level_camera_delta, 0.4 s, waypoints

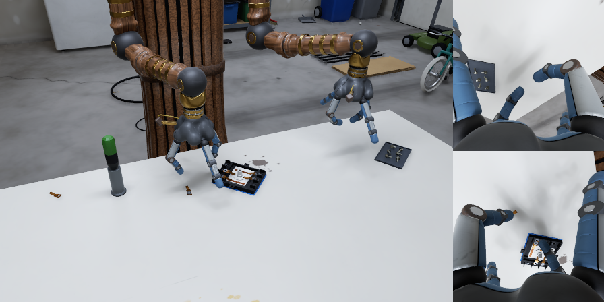R -93 675 932, 0 100 0, 83 0 56, 83, tips 0 -55 176, 137 0 165, 0 48 175, -141 0 162. L 426 616 1103, 0 100 0, -93 0 -36, 33, tips 0 26 163, 145 0 158, 0 -26 163, -145 0 159. Base. Camera 745, 0 56 83, 100 -1 0

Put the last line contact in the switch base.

R492498481500511500478t500514497i506500494m500491494r495500496 L500500500500500500499t500500500i500500500m500501500r498500498 B500500500
